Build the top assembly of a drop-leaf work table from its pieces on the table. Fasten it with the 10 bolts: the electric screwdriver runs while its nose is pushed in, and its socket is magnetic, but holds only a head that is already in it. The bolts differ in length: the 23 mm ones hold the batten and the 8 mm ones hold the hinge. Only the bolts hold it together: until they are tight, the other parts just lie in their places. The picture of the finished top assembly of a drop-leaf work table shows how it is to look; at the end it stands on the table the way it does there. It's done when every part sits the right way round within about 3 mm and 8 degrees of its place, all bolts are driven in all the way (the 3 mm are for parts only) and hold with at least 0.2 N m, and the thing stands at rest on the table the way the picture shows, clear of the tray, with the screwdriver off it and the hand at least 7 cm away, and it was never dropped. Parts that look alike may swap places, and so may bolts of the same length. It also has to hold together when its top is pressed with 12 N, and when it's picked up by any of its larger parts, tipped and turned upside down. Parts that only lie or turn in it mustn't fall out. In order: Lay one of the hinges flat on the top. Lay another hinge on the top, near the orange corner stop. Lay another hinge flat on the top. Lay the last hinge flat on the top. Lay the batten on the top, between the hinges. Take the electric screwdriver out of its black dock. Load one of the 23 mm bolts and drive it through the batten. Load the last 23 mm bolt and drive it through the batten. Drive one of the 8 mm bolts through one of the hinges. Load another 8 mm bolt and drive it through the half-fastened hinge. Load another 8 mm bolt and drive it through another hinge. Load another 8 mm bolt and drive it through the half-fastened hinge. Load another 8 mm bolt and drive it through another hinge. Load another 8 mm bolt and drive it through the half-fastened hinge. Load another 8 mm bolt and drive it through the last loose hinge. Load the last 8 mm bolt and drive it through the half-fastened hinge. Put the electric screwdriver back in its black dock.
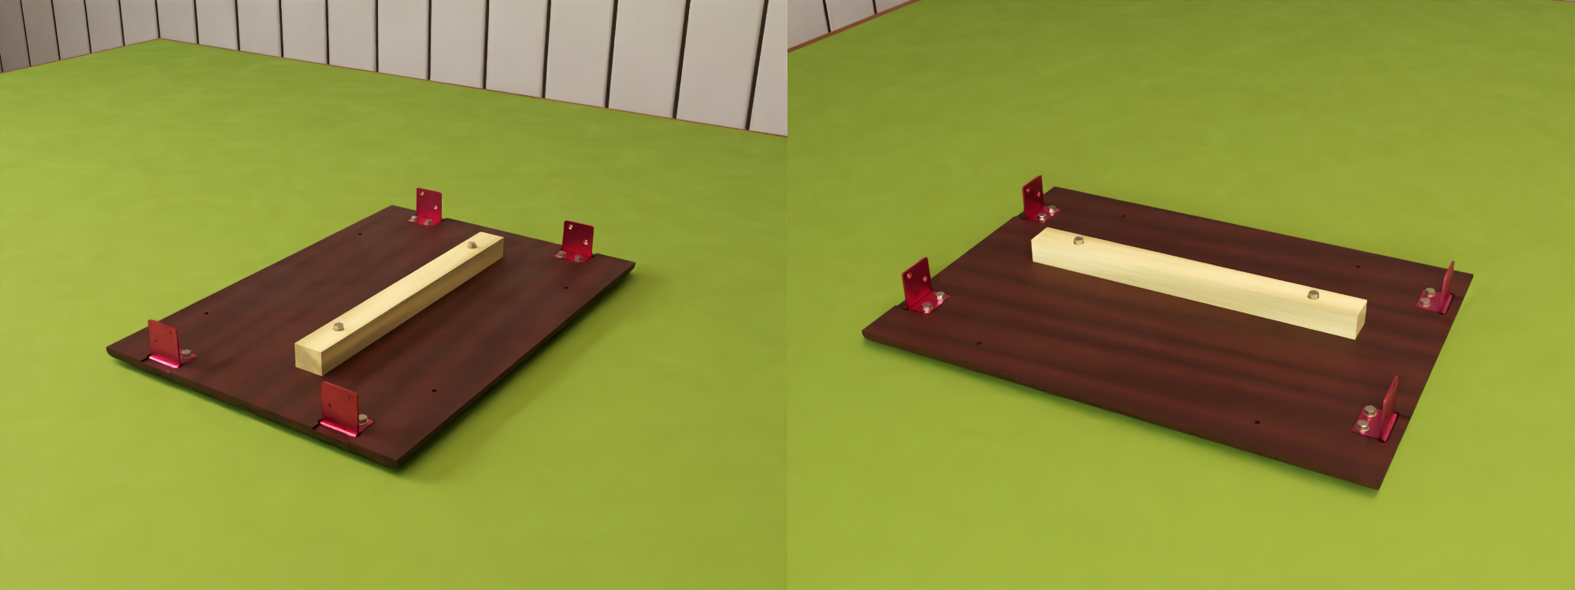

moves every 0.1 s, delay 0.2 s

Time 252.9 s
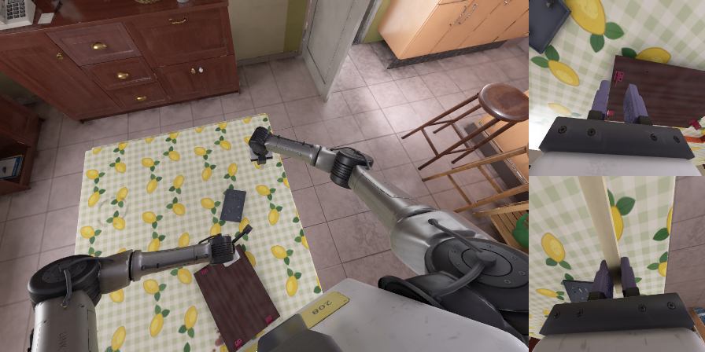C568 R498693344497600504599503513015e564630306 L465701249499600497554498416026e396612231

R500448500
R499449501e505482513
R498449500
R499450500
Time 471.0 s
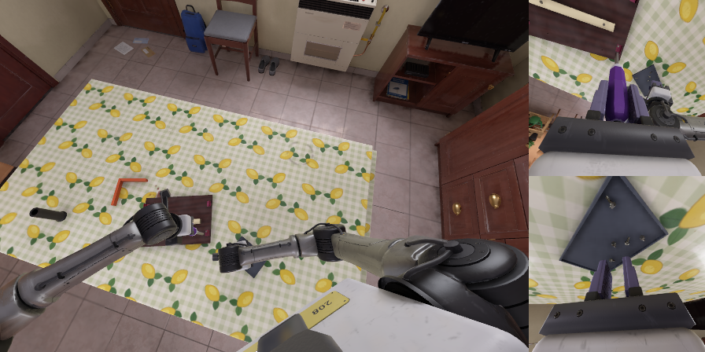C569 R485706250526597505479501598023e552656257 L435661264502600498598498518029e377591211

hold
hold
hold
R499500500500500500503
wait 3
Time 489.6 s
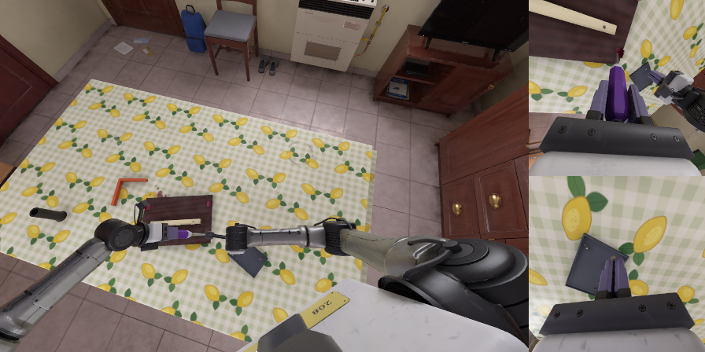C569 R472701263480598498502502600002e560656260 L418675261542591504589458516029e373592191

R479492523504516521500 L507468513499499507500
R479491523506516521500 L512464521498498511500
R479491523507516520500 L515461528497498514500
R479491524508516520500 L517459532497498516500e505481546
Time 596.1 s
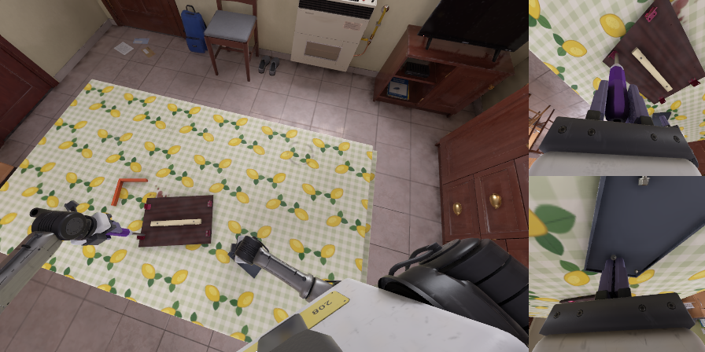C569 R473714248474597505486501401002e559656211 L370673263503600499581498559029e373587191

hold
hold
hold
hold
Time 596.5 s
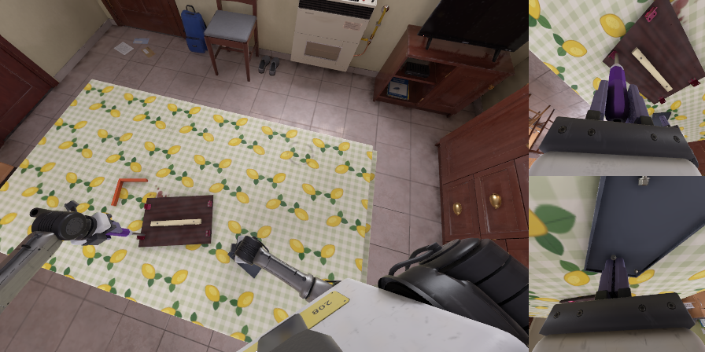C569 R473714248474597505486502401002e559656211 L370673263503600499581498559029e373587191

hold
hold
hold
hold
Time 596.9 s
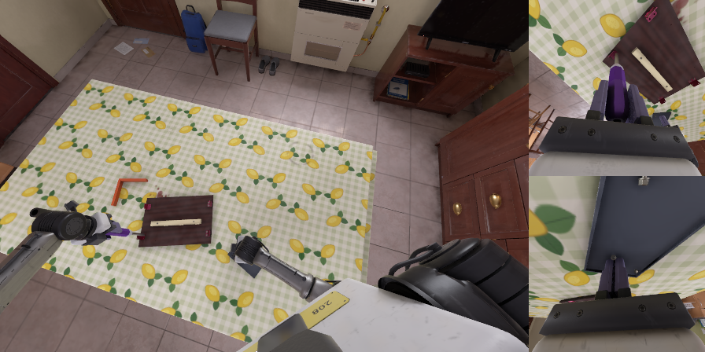C569 R473714248474597505486501401002e559656211 L370673263503600499581498559029e373587191

hold
hold
hold
hold
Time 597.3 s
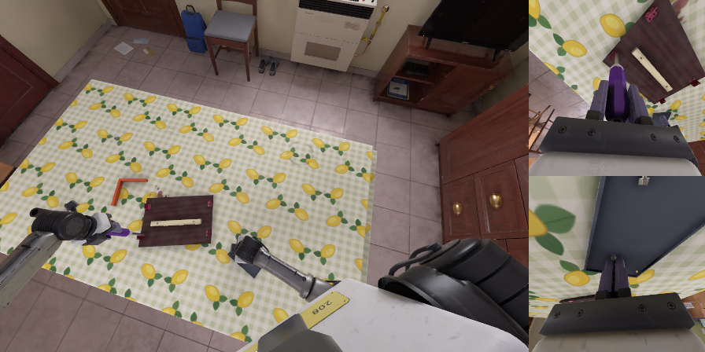C569 R473714248474596505486502401002e559656211 L370673263503600499581498559029e373587191

hold
hold
hold
hold
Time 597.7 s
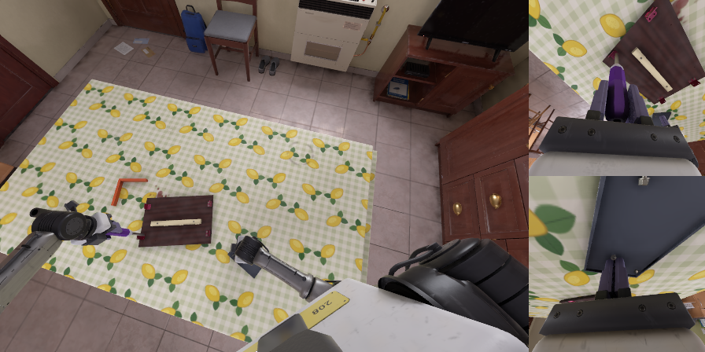C569 R473714248474597505486501401002e559656211 L370673263503600499581498559029e373587191

L502506499
hold
hold
hold
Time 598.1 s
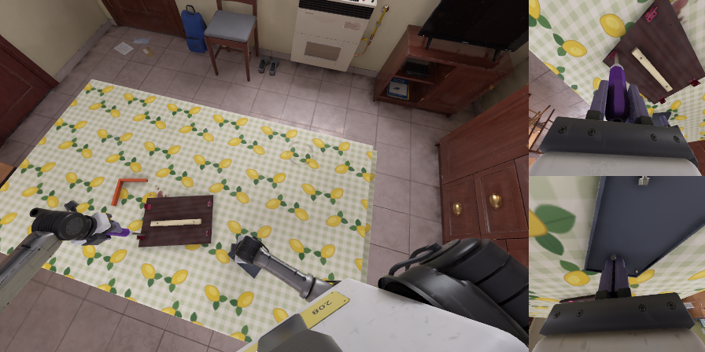C569 R473714248474597505486502401002e559656211 L370673263503600499581498559029e373587191

hold
hold
hold
hold
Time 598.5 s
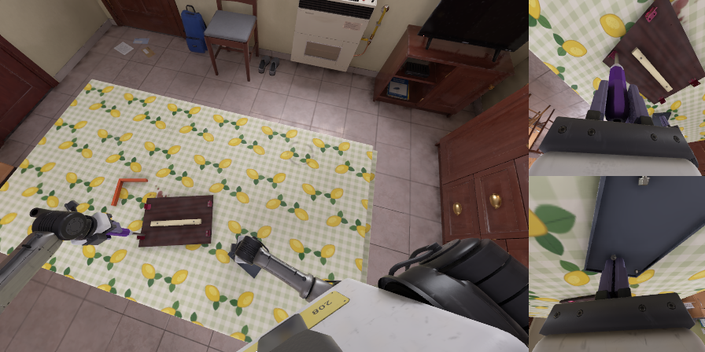C569 R473714248474597505486502401002e559656211 L370673263502600499581499559029e373587191

hold
hold
hold
hold
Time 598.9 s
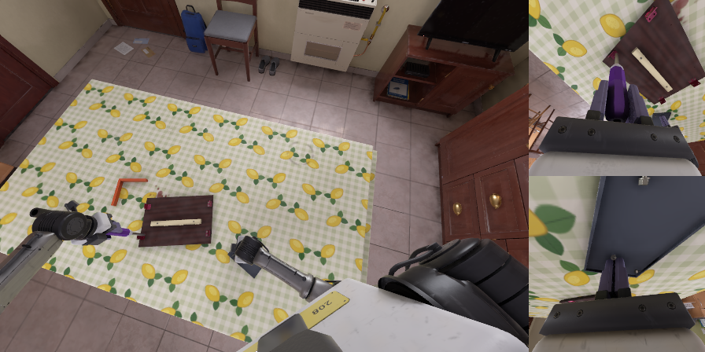C569 R473714248474596505486502401002e559656211 L370673263502600499581499559029e373587191

hold
hold
hold
hold
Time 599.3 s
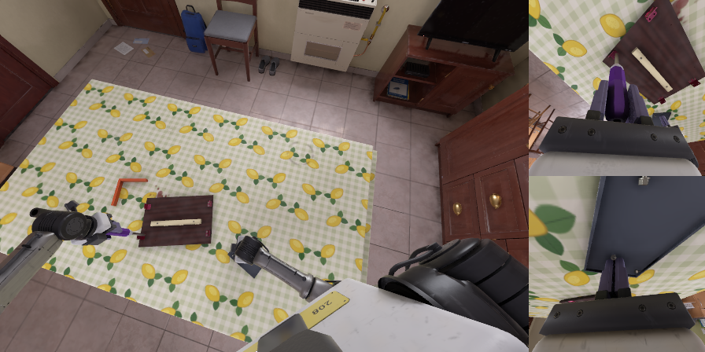C569 R473714248474596505486501401002e559656211 L370673263503600499581499559029e373587191

hold
hold
hold
hold
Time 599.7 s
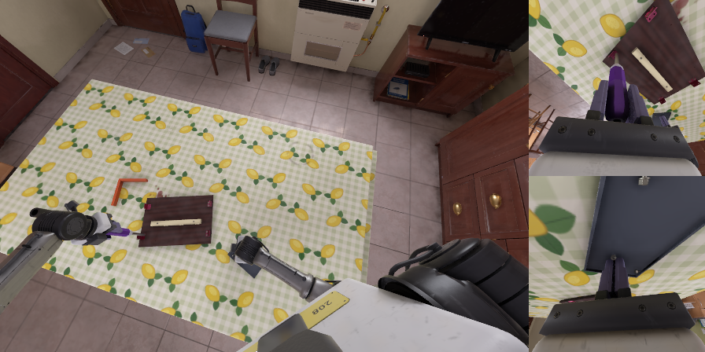C569 R473714248474596505486501401002e559656211 L370673263502600499581499559029e373587191

hold
hold
hold
L501504499
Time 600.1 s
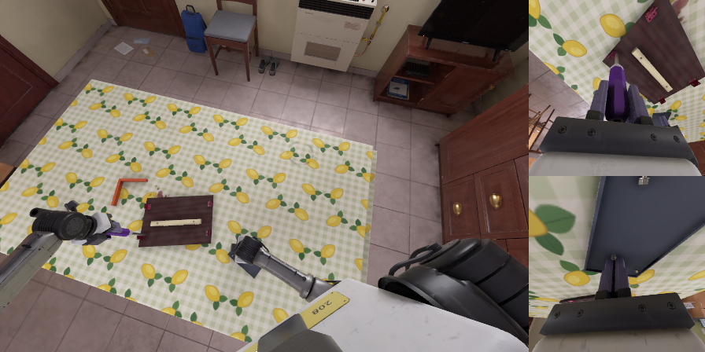C569 R473714248474596505486501401002e559656211 L370673263503600499581499559029e373587191

L501502499
L501500499
L501499500500500500500
L501499501
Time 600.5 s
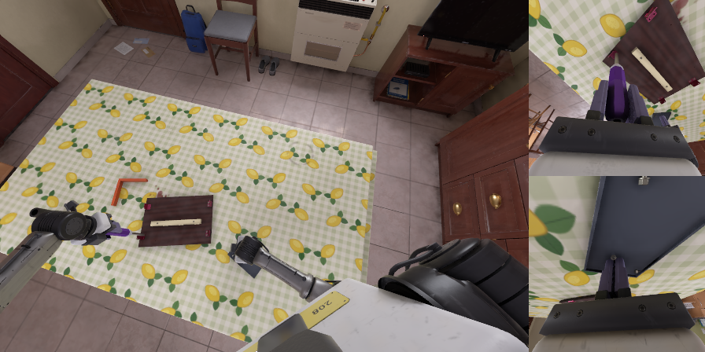C569 R473713248474596505486502401002e559656211 L370673263502600499581499559029e373587191

hold
hold
hold
hold
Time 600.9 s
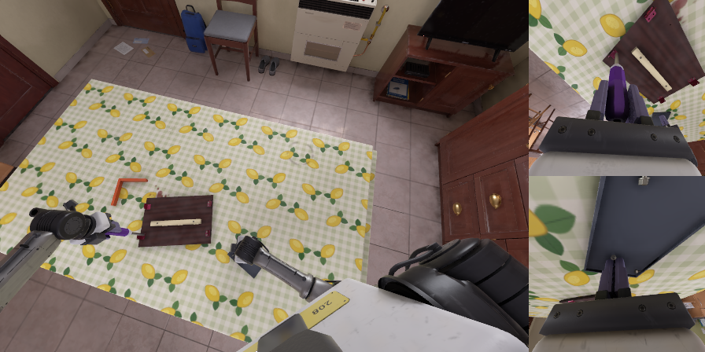C569 R473713248474596505486501401002e559656211 L370672263502600499581499559029e373587191

hold
hold
hold
hold
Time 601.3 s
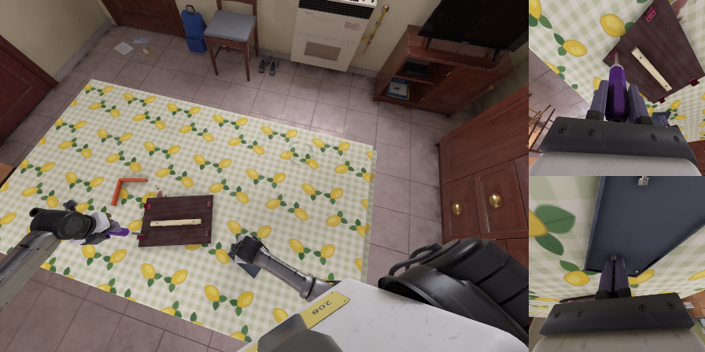C569 R473713248474596505486501401002e559656211 L370672263502600499581499559029e373587191

hold
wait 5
Le500497502
L500502500
L500504500
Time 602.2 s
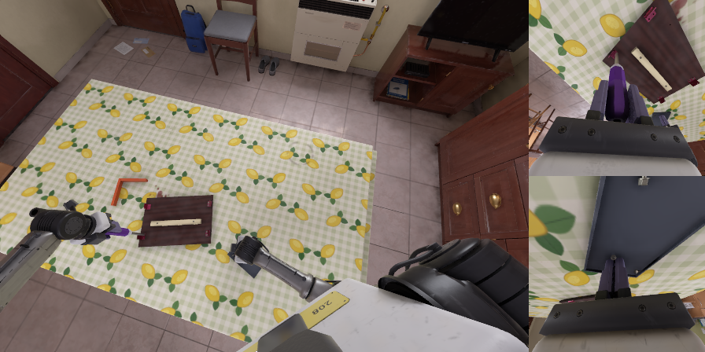C569 R473713248474596505486501401002e559656211 L370672263502600499581499559029e373587191

L501505499
L501504499
L501504499
hold
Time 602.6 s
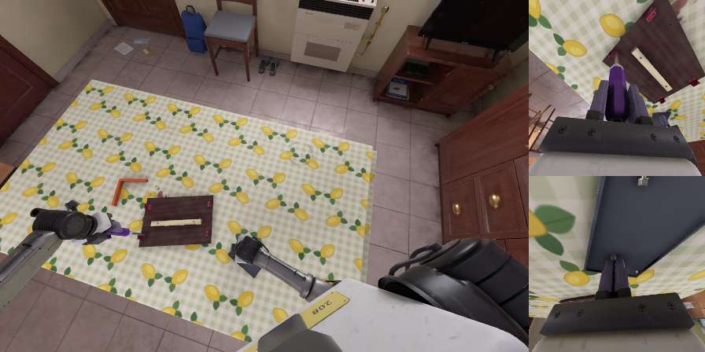C569 R471713248474596505487501401002e557655213 L368672264502600499580499559029e372586192

hold
hold
hold
hold
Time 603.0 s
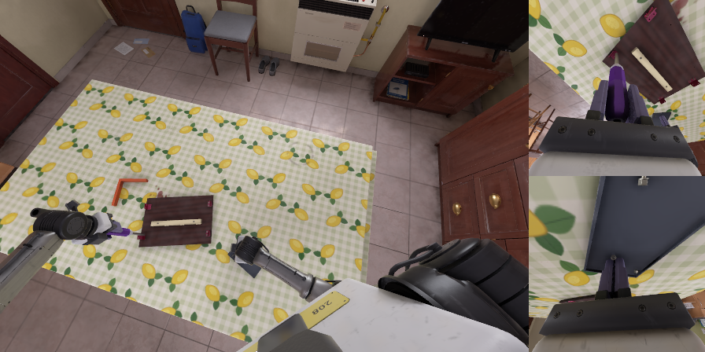C569 R471713248474597505487501401002e557655213 L368672264502600499580499559029e372586192

L500504499
hold
hold
hold
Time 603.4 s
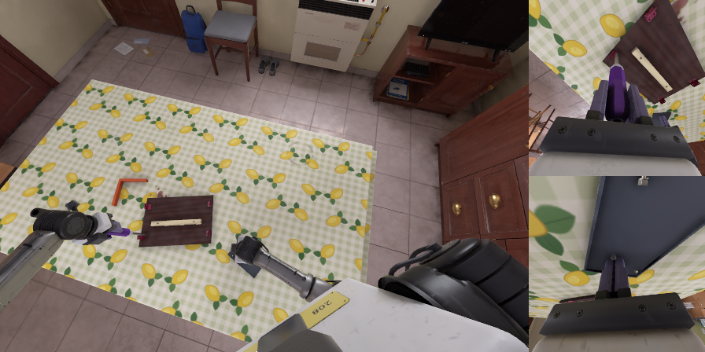C569 R471713248474596505487501401002e557655213 L368672264502600499580499559029e372586192

hold
hold
hold
L501504499
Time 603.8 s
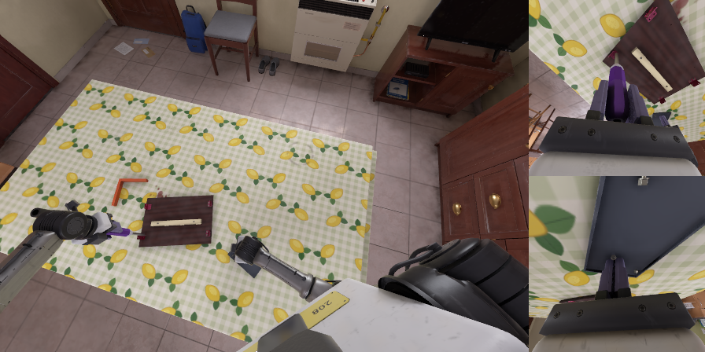C569 R471713248474597505487501401002e557655213 L368672263503600499580499559029e372586192

hold
L501505499
hold
hold
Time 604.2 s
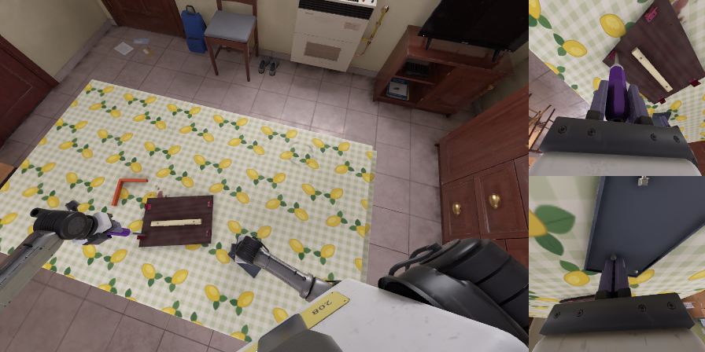C569 R471713248474596505487501401002e557655213 L368672263502600499580499559029e372586192

hold
hold
hold
hold
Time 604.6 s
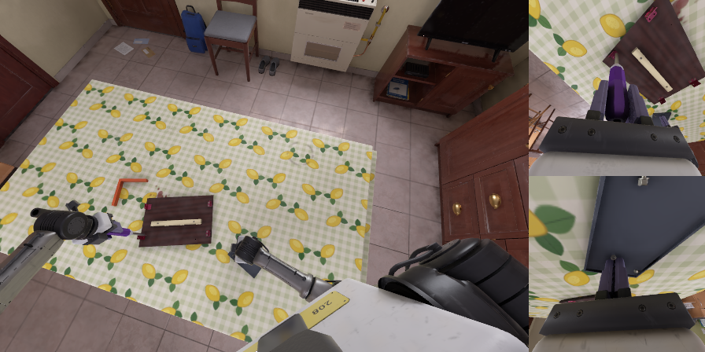C569 R471713248474597505487501401002e557655213 L368672264502600499580499559029e372586192

hold
hold
hold
L501505499
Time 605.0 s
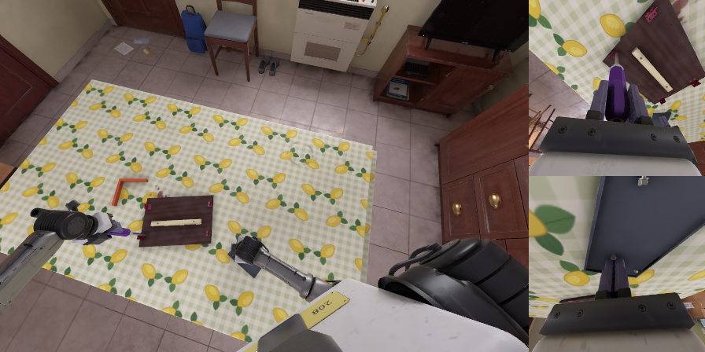C569 R471713248474597505487501401002e557655213 L368672264502600499580499559029e372586192

hold
hold
hold
hold
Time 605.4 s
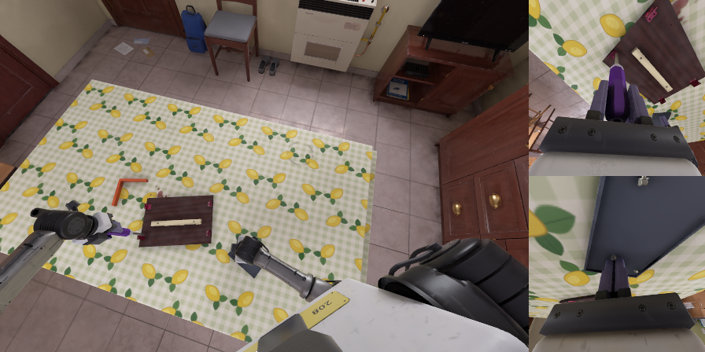C569 R471713248474597505487501401002e557655213 L368672264502600499580499559029e372586192

hold
L501506499
hold
L502506499
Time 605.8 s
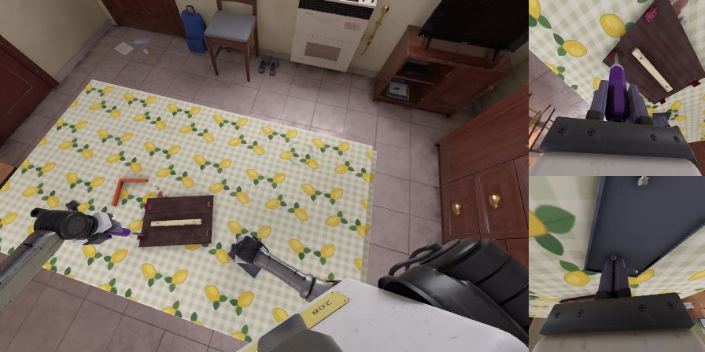C569 R471713248474597505487501401002e557655213 L368672264502600499580499559029e372586192

hold
hold
hold
hold
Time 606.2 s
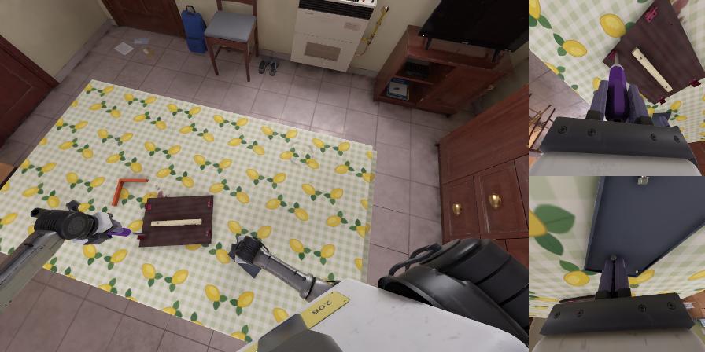C569 R471713248474597505487501401002e557655213 L368672264502600498580499559029e372586192

hold
hold
hold
hold
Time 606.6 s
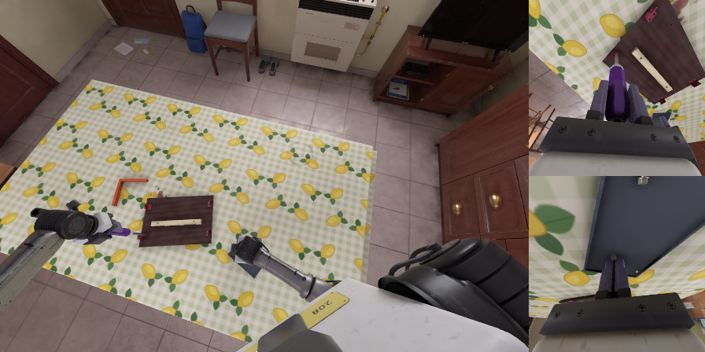C569 R471713248474597505487501401002e557655213 L368672264502600498580499559029e372586192

hold
hold
hold
hold
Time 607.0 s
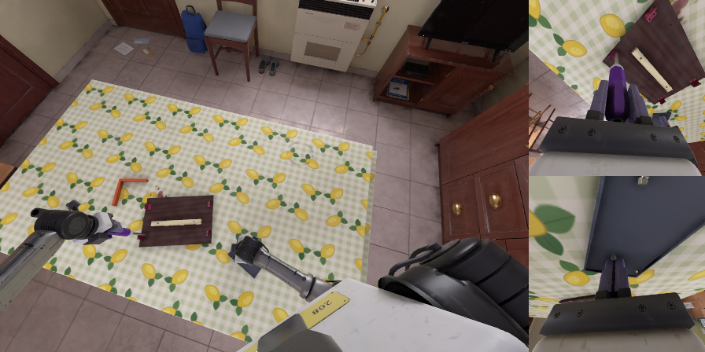C569 R471713248474597505487501401002e557655213 L368672264502600499580499559029e372586192

hold
hold
hold
hold
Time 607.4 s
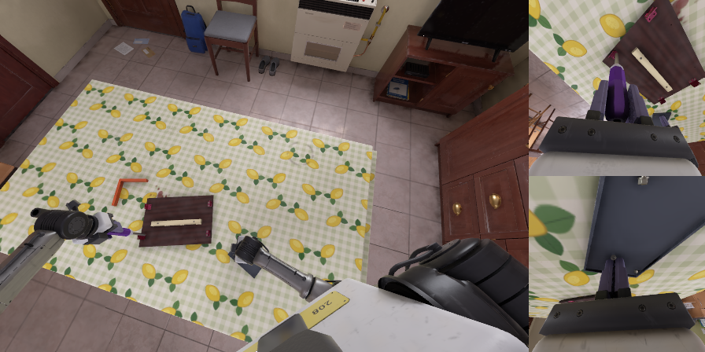C569 R471713248474597505487501401002e557655213 L368672264502600498580499559029e372586192

hold
hold
hold
hold
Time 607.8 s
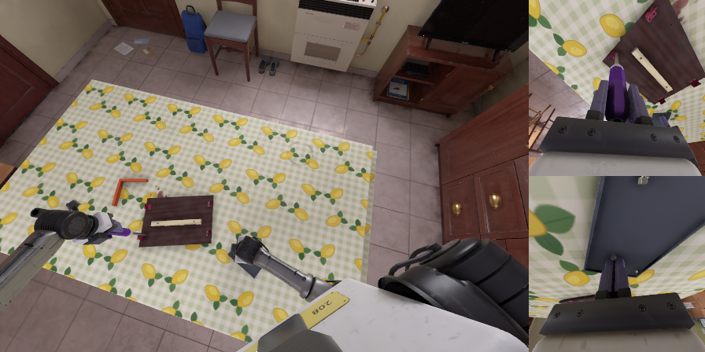C569 R471713248474597505487501401002e557655213 L368672264502600498580499559029e372586192

hold
hold
hold
hold
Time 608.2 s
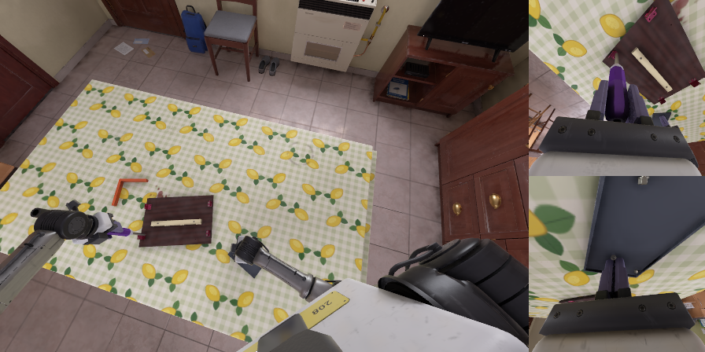C569 R471713248474597505487501401002e557655213 L368672264502600498580499559029e372586192

hold
hold
hold
hold
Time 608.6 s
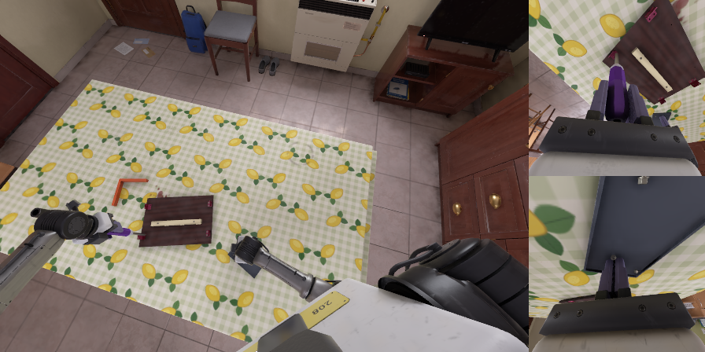C569 R471713248474597505487501401002e557655213 L368672264502600498580499559029e372586192

hold
hold
hold
hold
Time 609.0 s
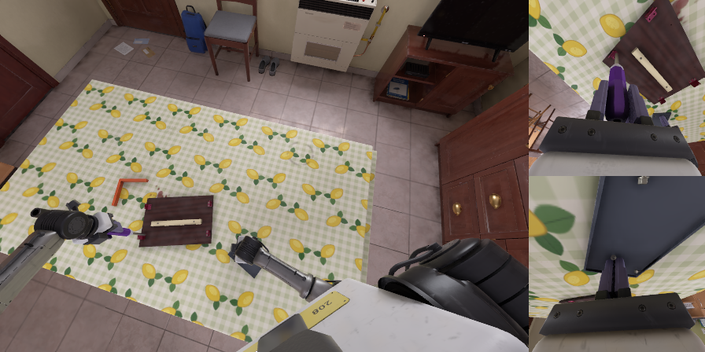C569 R471713248474597505487501401002e557655213 L368672264502600498580499559029e372586192

hold
hold
hold
hold
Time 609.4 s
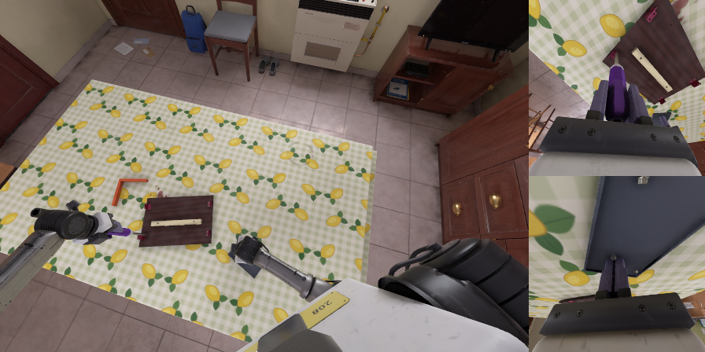C569 R471713248474596505487501401002e557655213 L368672264502600498580499559029e372586192

hold
hold
hold
hold
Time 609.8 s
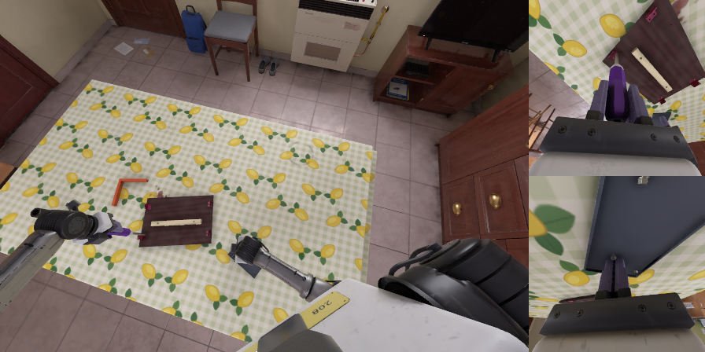C569 R471713248474597505487501401002e557655213 L368672264502600498580499559029e372586192

hold
hold
L501505498
L501504498
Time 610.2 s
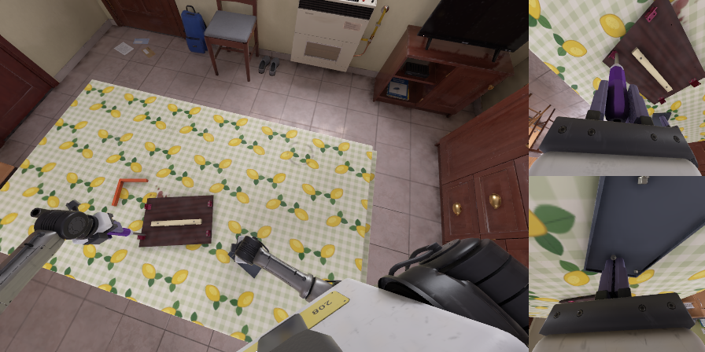C569 R471713248474597505487501401002e557655213 L368672264502600498580499559029e372586192

L501502499
L502500499500500500500
L502499499
L501499499
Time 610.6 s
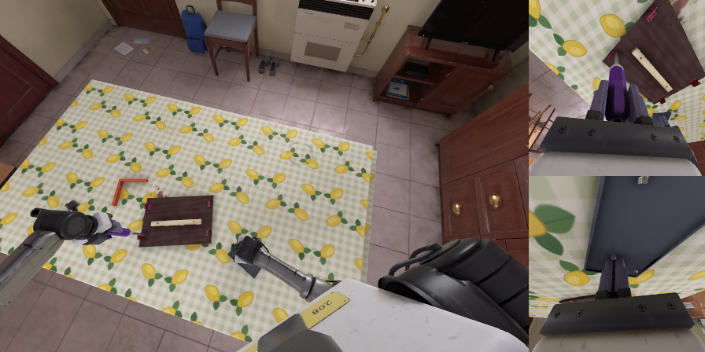C569 R471713248474596505487501401002e557655213 L368672264502600499580499559029e372586192

L501499499
hold
hold
hold
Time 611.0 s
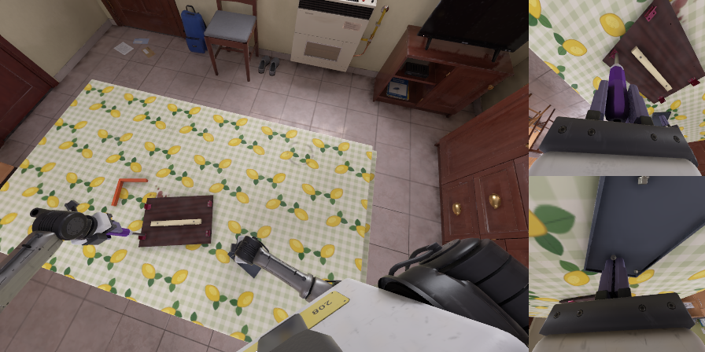C569 R471713248474596505487501401002e557655213 L369671263502600499580499559029e372586192

hold
L500499500
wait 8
L500500500
L500501499
L500502499
L500503499
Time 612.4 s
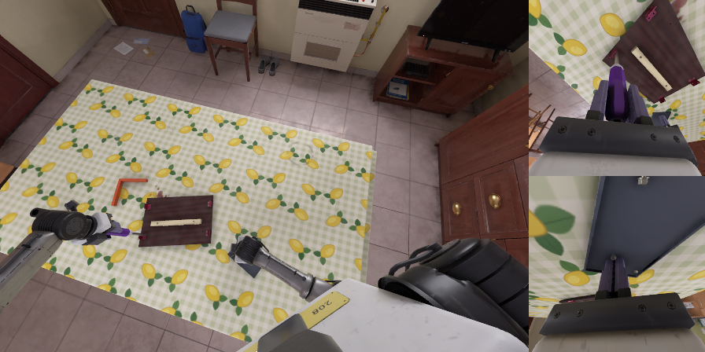C569 R471713248474596505487501401002e557655213 L369672263502600499580499559029e372586192

L500504500
hold
hold
L501504499
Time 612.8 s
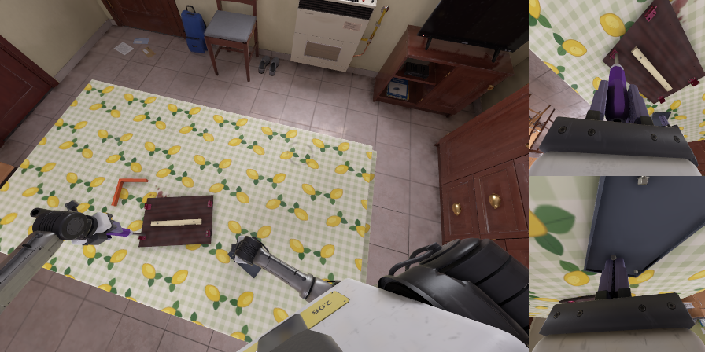C569 R471713248474596505487501401002e557655213 L368672263503600499580499559029e372586192

hold
hold
hold
hold
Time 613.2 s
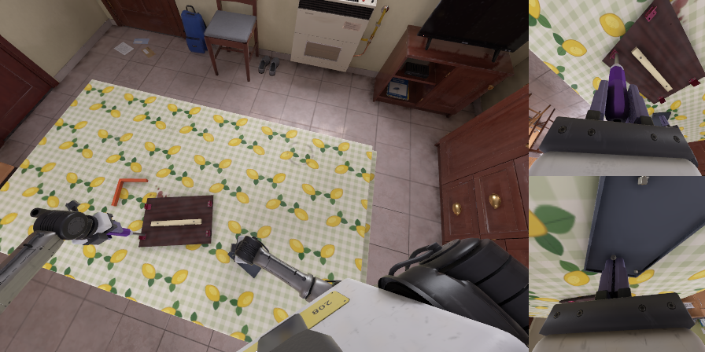C569 R471713248474596505487501401002e557655213 L368672263502600499580499559029e372586192

hold
hold
L501504499
hold
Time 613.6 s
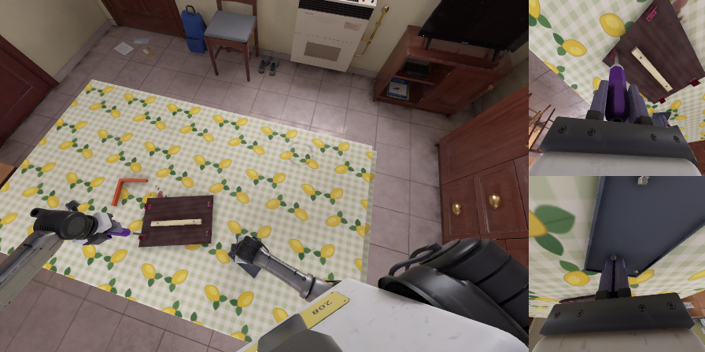C569 R471713248474596505487501401002e557655213 L368672263502600499580499559029e372586192

hold
hold
L500504499
hold
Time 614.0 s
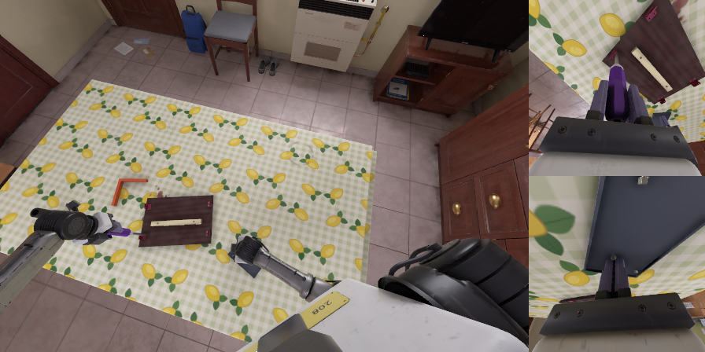C569 R471713248474596505487501401002e557655213 L369672263502600499580499559029e372586192

hold
L501504499
hold
hold
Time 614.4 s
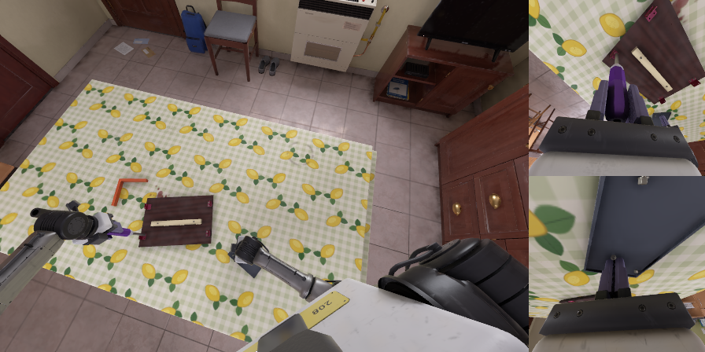C569 R471713248474596505487501401002e557655213 L368673263503600499580499559029e372586192

hold
hold
hold
hold
